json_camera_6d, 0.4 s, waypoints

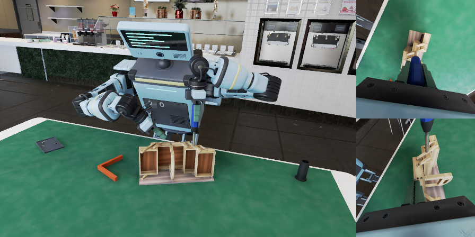R -65 75 1013, 66 62 42, 22 38 -90, 2. L 70 -7 950, -3 93 37, 12 37 -92, 28. Base. Camera 1386, 3 -93 -38
{"right": {"position": [-0.065, 0.075, 1.013], "rotation": [0.715, -0.688, -0.120, 0.216, 0.382, -0.899], "gripper": 0.002}, "left": {"position": [0.070, -0.007, 0.950], "rotation": [0.992, -0.018, 0.125, 0.123, 0.374, -0.919], "gripper": 0.028}, "base": [0.000, 0.000, 0.000]}

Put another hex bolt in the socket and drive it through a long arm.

{"right": {"position": [-0.057, 0.094, 1.023], "rotation": [0.715, -0.689, -0.119, 0.216, 0.380, -0.899], "gripper": 0.000}, "left": {"position": [0.070, -0.002, 0.952], "rotation": [0.992, -0.018, 0.125, 0.122, 0.376, -0.919], "gripper": 0.000}, "base": [0.000, 0.000, 0.000]}
